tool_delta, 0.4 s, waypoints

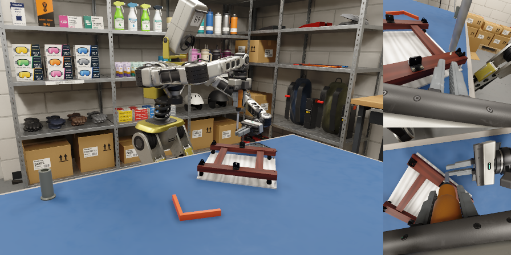R 231 254 1371, 0 100 0, 79 -1 61, 35. L 241 406 1380, -78 21 -59, -61 0 79, 10. Base. Camera 507, 0 26 96, 100 -1 0

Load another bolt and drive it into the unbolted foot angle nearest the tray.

R500500499500500501465 L500500496500499500501 B500500499
